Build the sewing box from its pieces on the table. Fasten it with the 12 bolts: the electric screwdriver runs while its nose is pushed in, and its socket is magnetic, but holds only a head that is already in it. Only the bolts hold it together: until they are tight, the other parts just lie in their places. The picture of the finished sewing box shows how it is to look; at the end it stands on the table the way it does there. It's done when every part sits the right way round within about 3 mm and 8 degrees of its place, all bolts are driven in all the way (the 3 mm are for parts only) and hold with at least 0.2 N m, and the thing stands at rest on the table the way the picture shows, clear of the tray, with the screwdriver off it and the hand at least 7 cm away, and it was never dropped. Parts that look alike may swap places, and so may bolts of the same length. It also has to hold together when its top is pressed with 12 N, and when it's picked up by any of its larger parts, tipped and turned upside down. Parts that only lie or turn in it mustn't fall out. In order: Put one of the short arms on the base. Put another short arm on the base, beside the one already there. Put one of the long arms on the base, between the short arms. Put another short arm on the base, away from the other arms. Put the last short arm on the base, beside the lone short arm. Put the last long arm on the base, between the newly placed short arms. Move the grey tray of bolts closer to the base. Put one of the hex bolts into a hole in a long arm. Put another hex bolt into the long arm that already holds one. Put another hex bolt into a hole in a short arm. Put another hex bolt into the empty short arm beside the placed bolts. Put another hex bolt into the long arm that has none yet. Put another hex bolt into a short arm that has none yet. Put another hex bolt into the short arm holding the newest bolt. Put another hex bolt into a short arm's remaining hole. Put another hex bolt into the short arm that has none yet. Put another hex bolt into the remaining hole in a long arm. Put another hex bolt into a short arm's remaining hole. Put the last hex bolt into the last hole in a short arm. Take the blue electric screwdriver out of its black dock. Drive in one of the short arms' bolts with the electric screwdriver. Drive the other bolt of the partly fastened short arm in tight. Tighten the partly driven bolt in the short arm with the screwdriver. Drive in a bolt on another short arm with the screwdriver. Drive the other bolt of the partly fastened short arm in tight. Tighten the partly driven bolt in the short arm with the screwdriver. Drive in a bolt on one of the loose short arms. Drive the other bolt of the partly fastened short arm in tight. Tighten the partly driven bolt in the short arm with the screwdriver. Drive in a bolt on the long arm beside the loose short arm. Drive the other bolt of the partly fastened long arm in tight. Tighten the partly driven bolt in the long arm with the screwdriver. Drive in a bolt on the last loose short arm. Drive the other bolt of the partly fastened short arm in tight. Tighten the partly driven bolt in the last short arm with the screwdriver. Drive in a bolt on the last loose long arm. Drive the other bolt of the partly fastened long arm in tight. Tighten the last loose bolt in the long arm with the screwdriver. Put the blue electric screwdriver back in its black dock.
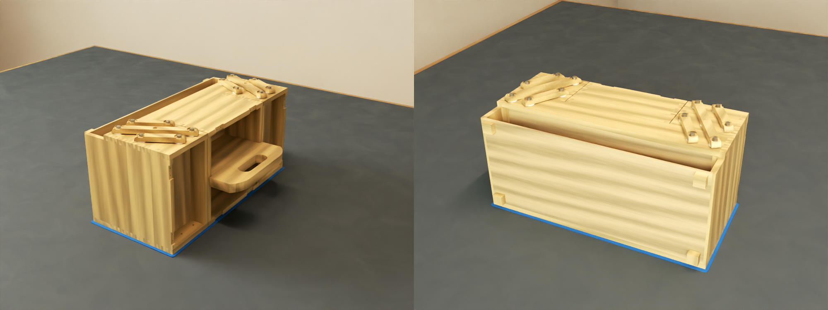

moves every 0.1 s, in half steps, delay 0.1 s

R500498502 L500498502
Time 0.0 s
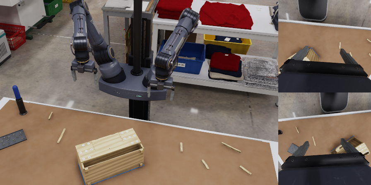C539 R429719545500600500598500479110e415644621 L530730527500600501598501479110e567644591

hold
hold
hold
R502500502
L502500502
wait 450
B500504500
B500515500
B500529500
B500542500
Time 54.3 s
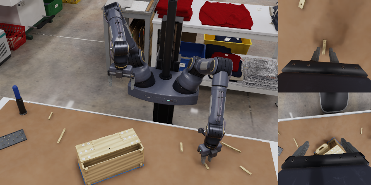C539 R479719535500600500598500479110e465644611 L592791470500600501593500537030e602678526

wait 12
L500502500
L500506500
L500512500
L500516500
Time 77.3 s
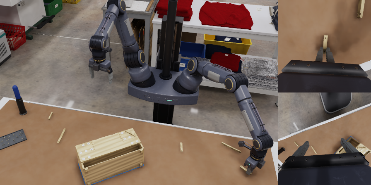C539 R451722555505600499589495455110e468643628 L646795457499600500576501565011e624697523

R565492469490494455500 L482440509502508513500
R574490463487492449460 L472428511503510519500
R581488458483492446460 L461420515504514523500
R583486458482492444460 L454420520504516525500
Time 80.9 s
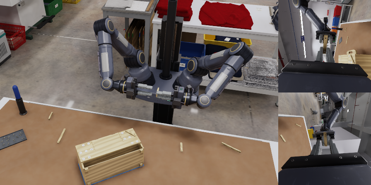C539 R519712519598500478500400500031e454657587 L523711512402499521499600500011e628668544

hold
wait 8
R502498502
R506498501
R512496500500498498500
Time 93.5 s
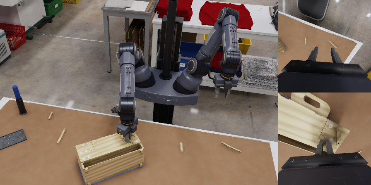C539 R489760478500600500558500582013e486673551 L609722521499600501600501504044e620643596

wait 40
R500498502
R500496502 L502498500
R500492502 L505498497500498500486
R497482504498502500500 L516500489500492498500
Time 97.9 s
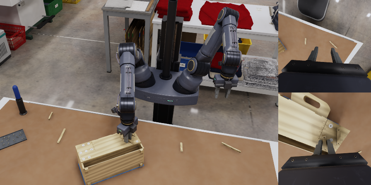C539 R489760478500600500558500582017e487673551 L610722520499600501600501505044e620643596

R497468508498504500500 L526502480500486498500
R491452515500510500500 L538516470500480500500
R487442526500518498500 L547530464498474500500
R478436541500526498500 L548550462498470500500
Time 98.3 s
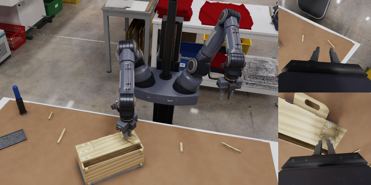C539 R487753480500600499562500578017e485668556 L616724515499600501599501516030e622644589

R469438557502534500500 L543564467500470500500
R463440570502540500500 L536576468500470500500
R462446576500542500500 L531578473498470498500
R461454580500542500500 L526580478498470498500
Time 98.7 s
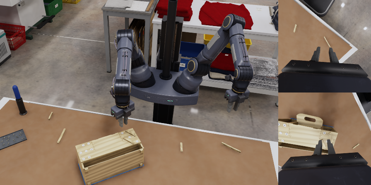C539 R481740492501600500580500560017e482656570 L625739507499600501593501538030e626648577

R461458582502542500500 L522582482498470500500
R456462585502544500500 L519590483498470500500e525530443
R454466585502544500500 L517590487498470500500
R454470587500542500500 L514590490498470500500
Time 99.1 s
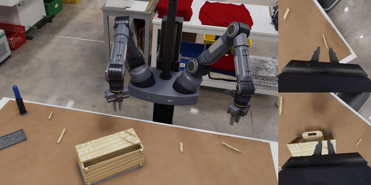C539 R473732509500600500595500532017e479647586 L630757503499600501582500557030e630654566

R456474587500542500500 L512592492500470500500
R456478587502542500500 L509588494500472500500
R453480589502542500500 L507584495498474498500
R453482591502544500500 L505572497498478498500
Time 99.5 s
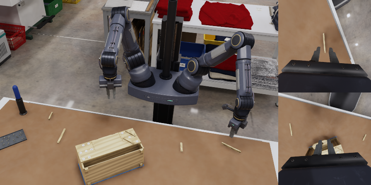C539 R463727527500600500600500501017e473643604 L632777501499600501568500574030e632662554

R453482591502544500500 L502562498498482500500
R456484587502542500500 L502546498498490500500
R456486584500540500500 L502532500
R463490568500532500500 L500516500500498500500
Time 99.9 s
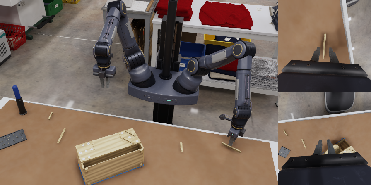C539 R454723546500600500595500470017e467643623 L633789500500600500559500581030e633668547

R472494554502524500500 L500508502
R482496533502516500500
R491498519
R495498507500502500500
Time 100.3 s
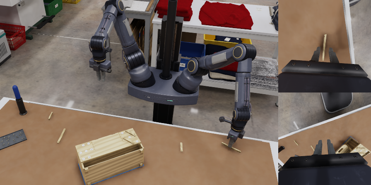C539 R449722556500600500589500455017e465645630 L633791500500600501559500581030e633669546

hold
hold
hold
hold
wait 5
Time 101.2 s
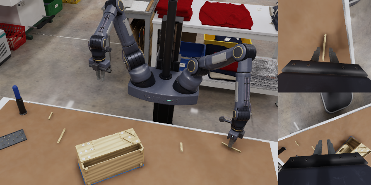C539 R448722556500600500589500455017e465645630 L633791500500600501559500581030e633669546

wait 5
L498502500
L498504500
L498510500
L500516500
L500520500
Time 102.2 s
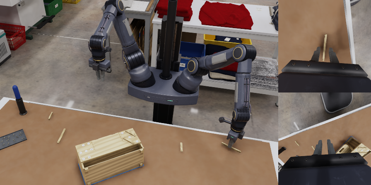C539 R448722556500600500589500455017e465645630 L633793500500600501559500581030e633671545

L500518500498500500500
L500512502
L499506504
L500502502
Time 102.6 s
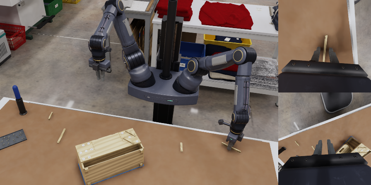C539 R448722556500600500589500455017e465645630 L633796500500600500559500581030e633672543

hold
L500498502500500500470
hold
hold
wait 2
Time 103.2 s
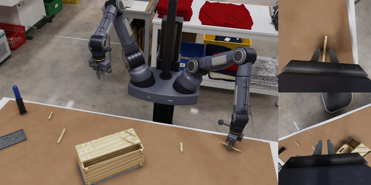C539 R448722556500600500589500455017e465645630 L633797500500600500559500581026e633672543

hold
hold
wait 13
L500496502
L498488502
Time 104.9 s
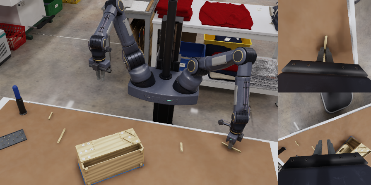C539 R448722556500600500589500455017e465645630 L633796500500600500559500581006e633672543

L495474503500502502500e507488518
L491456504499506504500
L483436505501510508500
L471420505502516513500
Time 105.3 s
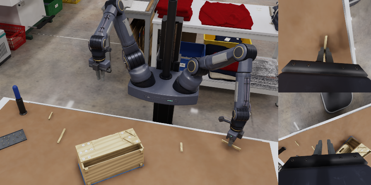C539 R448722556500600500589500455017e465645630 L630788500497600500562502578006e634667549

R504498501 L458410509503522515500
R509496496498500498513 L447406511503526517500
R521492486498498491500 L439406511501526518500
R536488472496496487500 L433408512500528520500
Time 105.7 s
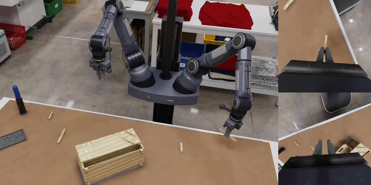C539 R450721554503600499589497455017e465645629 L620768502485599503574509567006e633659560

R556484459495494481500 L425414513500528522500
R570482450494492477500 L420420514498528522500
R576484443493490472500 L416428515498526520500
R578486439491490472500 L413432519496526520500
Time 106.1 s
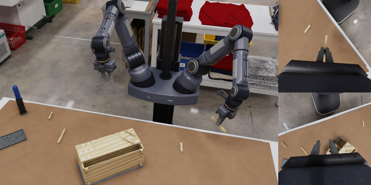C539 R464718544519598496590481461030e468643621 L603751505472596506584522550006e630653567

R581488437491492472500 L410436516496526522500
R585488436491492472500 L408438516494526521500
R585488436489492472500 L405442517494526521500
R583486438489492472500e524500447 L403448519494526521500e499498506
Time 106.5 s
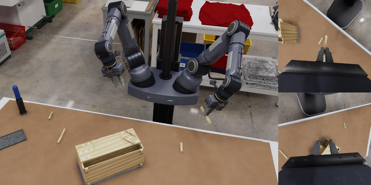C539 R479716531536593493587464467030e470642612 L587740507461592508587534535006e628651571

R583488438489492472500 L398450522492526523500
R582492440489492472500 L405454521492524523500
R580494441489492474500 L403456519490522523500
R580494441487492473500 L397460516490522523500
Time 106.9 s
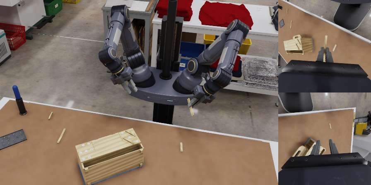C539 R499714516557582488578442477030e476644598 L563728512447584512585551514006e627650571

R572498448488494475500 L393462517488522522500
R562502459491496480500 L393464517488522522500
R550510471494498487500 L395472517488520522500
R540516481495500493500 L397478518488520522500
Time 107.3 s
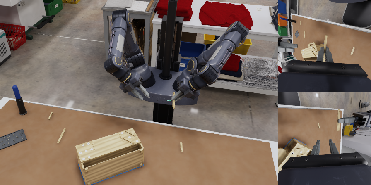C539 R513715506568572486570431484030e478646589 L541721516436576515576565496006e625652565

R528516491 L414490515489516518500
R519512497 L433500512492510513500e493518460
R510508500 L453506510495504507500
R504504501 L475510506497502504500
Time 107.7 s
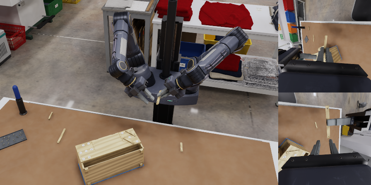C539 R517718504569571485569430485030e479647586 L525721518431570516569571486006e623655557

L489508504
L495506503
L498502502
hold
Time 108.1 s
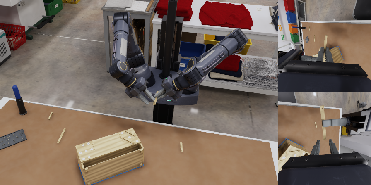C539 R517718504569571485569430485030e479647586 L524722519430570516568572485006e623656556

hold
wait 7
R504500503500498498500
R506504501
R510508500
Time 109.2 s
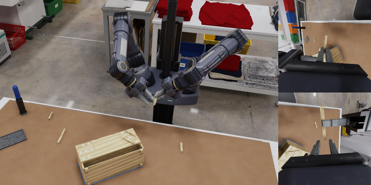C539 R517718504569571485569429485030e479647586 L524722519430570516568572485006e623656556

R514512501502500498500
R514514501
R514514501
R510510502
